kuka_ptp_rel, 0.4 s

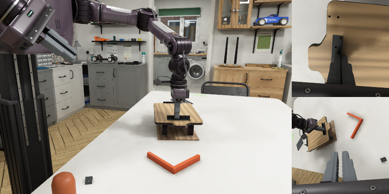R joints 100 84 -97 125 -44 22 -48, 458 -169 371, 30 71 -64, 29 -71 -64, 6. L joints 84 43 -110 76 -65 1 155, 532 293 102, 0 0 -100, -51 86 0, 0. Torso joints 798. Base. Camera 859 -492 395, -51 83 -25, 85 52 1

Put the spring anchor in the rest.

R: PTP_REL {A1 -0.01, A2 -0.04, A3 -0.01, A4 -0.05, A5 0.01, A6 0.00, A7 -0.01}
R: GRIP(8.1)
L: PTP_REL {A1 -0.01, A2 -0.04, A3 -0.01, A4 -0.07, A5 0.00, A6 0.03, A7 -0.02}
L: GRIP(15.0)
